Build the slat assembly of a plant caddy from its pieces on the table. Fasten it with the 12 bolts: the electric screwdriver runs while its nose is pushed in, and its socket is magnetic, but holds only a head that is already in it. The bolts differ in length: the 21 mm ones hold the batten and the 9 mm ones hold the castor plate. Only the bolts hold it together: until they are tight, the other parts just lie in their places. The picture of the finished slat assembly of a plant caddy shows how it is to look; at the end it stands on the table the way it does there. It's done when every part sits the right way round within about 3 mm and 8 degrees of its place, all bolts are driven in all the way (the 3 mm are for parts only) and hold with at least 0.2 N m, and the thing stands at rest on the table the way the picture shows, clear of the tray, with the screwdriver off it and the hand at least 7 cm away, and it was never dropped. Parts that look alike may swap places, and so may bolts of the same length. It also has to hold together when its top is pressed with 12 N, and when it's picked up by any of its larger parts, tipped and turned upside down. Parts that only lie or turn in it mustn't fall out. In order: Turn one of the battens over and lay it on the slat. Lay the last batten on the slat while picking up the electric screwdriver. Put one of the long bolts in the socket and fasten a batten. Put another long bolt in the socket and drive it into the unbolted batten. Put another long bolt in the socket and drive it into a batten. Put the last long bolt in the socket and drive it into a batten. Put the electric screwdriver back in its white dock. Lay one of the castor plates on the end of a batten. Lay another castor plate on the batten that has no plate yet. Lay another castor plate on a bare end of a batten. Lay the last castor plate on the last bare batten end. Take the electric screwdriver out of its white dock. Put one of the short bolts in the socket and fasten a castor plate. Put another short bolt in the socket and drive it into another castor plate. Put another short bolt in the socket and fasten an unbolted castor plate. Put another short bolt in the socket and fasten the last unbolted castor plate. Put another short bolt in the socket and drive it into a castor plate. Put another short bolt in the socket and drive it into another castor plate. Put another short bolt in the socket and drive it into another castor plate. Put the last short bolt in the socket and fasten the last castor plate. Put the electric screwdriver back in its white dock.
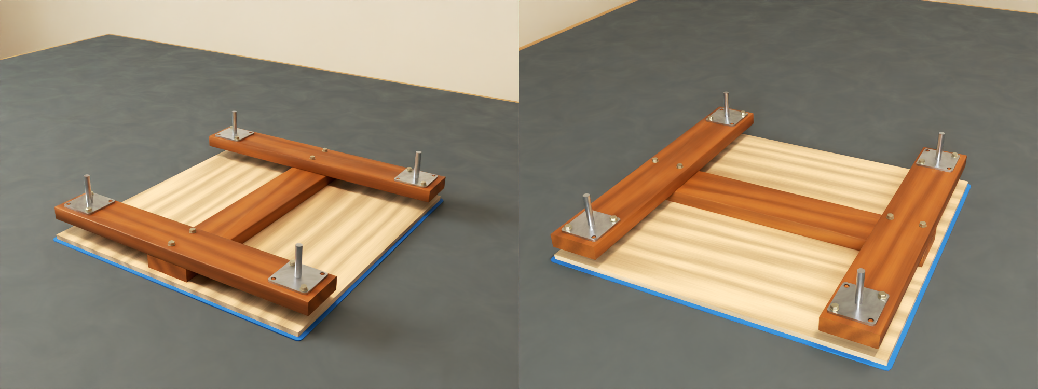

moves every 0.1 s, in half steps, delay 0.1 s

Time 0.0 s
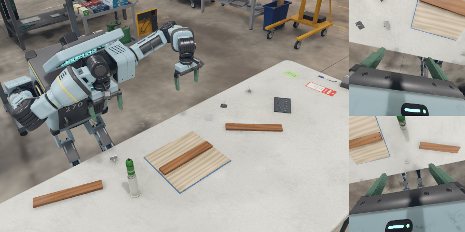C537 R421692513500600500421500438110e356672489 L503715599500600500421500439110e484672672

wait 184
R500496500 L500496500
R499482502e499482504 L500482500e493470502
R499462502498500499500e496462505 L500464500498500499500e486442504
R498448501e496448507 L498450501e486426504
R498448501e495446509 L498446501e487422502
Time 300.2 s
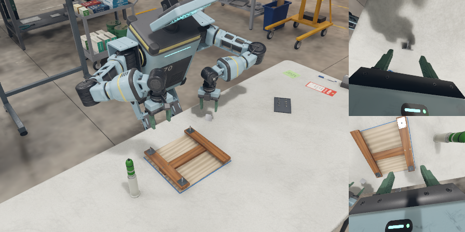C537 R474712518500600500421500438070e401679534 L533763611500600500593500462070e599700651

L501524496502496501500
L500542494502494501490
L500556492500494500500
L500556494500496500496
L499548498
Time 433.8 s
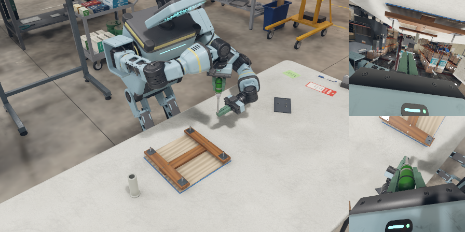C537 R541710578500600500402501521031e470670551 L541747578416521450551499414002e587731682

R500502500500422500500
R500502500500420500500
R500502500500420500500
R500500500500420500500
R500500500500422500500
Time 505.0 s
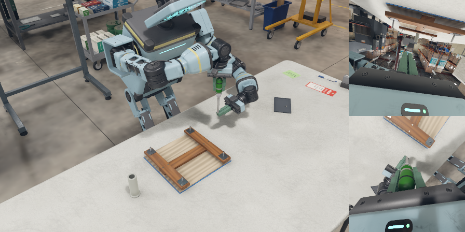C537 R541710578500600500401500516031e470670552 L541747578416521450551500414003e579739683

R500484500
R499472502e499476504
R499476502
R500490500
hold
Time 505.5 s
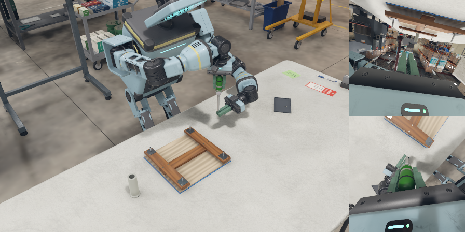C537 R541707578500600500401500516031e470667552 L541746578416521450551500414005e579739683

hold
hold
hold
L500500500500500500504
R492496500500494500500 L512496508
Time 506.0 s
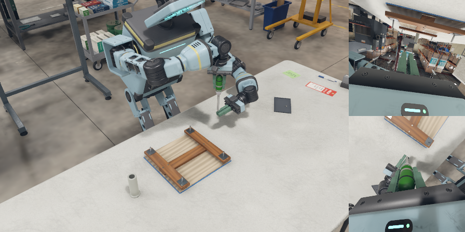C537 R541707578500600500401500516031e470667552 L541747578416521450551500414006e579739683

R478494495500488500500 L532492518
R456504493500476500500 L551494530492502491500
R430522489500462500500 L568498538478506476500
R414536486500454500500 L573504541463516457500
R410538485500450500500 L574512539451524441500
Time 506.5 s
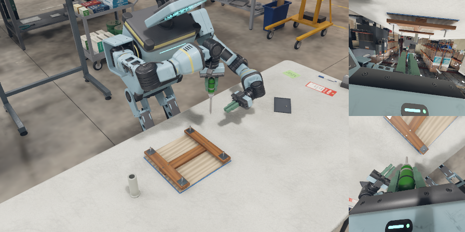C537 R529710576501600500400501493031e462669547 L554746586417526450547484413008e583736688

R410538485501448502500 L574516537443532432500e528468519
R412538486501448502500 L576520540444538430500
R428548488499458502500e429526478 L576522540446542431500
R450564493500472500500 L574522539448548432500
R473564498500486500500 L574520539451552435500
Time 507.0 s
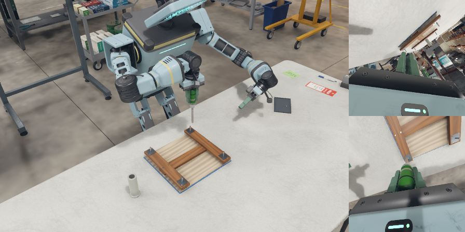C537 R508722572500600500413500452031e441678538 L574751597427553457489428431008e589729693

R490556499 L577518541452556437500
R498536499 L575518542456560438500
R500516500 L577518541458566439500
L576518540463570443500
L577518542467572444500
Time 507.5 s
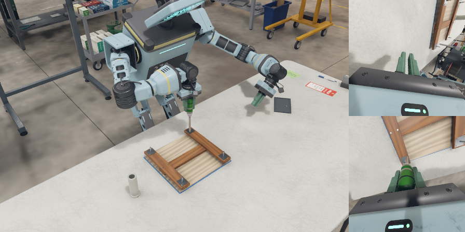C537 R505733572500600500414500448031e437685537 L595756608444576467422438490008e594722696

L575518542471574445500
L577516542474580448500e514470509
L577516541479582452500
L579516541483584453500
L577516541486586456500
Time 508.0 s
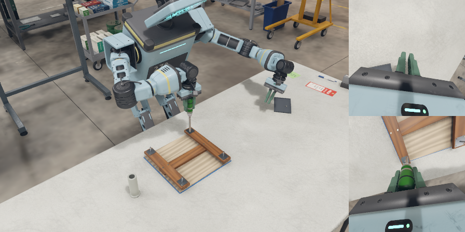C537 R505733572500600500414500448031e437684537 L616761620466592480423485563008e597715698

L579514541492588458500
L579514541497590461500
L579514543500590465500
L572518539504584468500
L563526534508576473500
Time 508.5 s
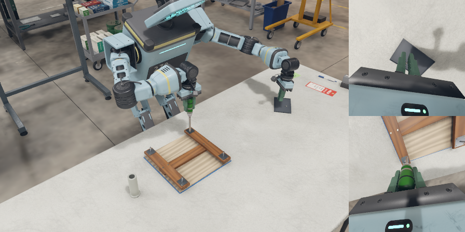C537 R505733572500600500414500448031e437685537 L638765632491599495495505600008e599710698

L543538524507552483500
L517548512
L501538502501504498500
L498516499
hold
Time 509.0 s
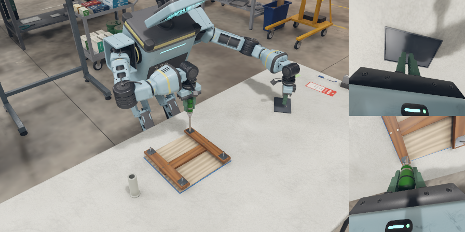C537 R505733572500600500414500448031e437685537 L645774636500600500526500597008e599711697

hold
hold
hold
hold
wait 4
R499504502
